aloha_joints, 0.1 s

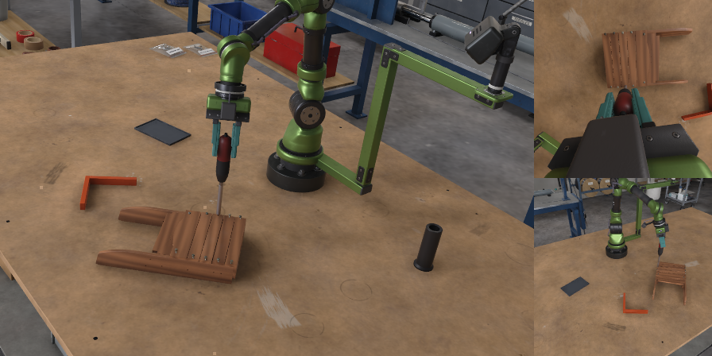R joints 30 1 43 109 -8 68 -63, 361 119 996, 17 22 -96, 80 -61 0, 31. Camera 1159 1131 1696, -59 -63 -51, -77 62 11
[0.517, 0.018, 0.745, 1.909, -0.134, 1.189, -1.106, 0.33]

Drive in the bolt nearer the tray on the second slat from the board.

[0.517, 0.020, 0.745, 1.920, -0.132, 1.174, -1.101, 0.00]
